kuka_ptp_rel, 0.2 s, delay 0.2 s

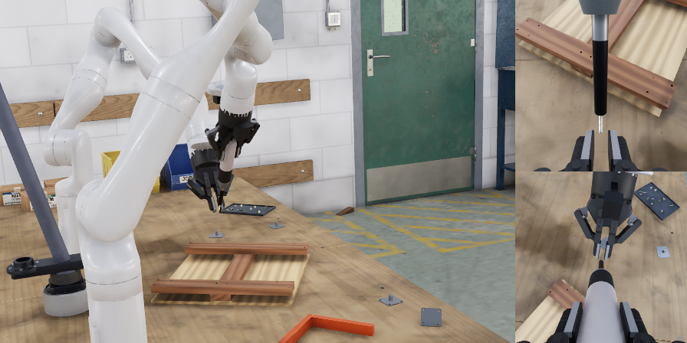R joints 4 35 -55 92 7 39 47, 410 127 274, 0 58 -82, 99 13 9, 32. L joints -57 49 -54 119 -3 37 105, 410 272 113, 0 -64 -77, -100 0 0, 12. Camera -75 -1509 584, 31 93 -21, 94 -33 -5

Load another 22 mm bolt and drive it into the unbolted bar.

R: PTP_REL {A1 -1.54, A2 -3.63, A3 -0.14, A4 1.52, A5 0.33, A6 4.53, A7 0.21}
R: GRIP(22.4)
L: PTP_REL {A1 -0.15, A2 -0.50, A3 0.14, A4 -2.22, A5 2.84, A6 1.90, A7 2.32}
L: GRIP(12.6)
